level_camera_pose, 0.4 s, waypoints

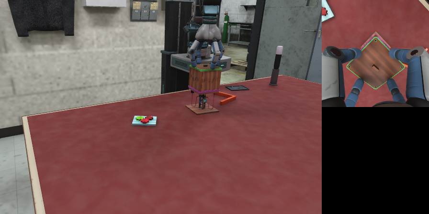R 196 195 1056, -1 100 0, 93 1 37, 90, tips 0 -55 157, 54 0 157, 0 54 157, -54 0 157. Base. Camera 1169, 1 36 93, 100 -2 0
R549549514499600500593501537090t500500500i500500500m500500500r500500500 B500500500

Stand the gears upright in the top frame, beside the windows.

R549548514500600500593500537097t500498500i504500500m500504500r496500500
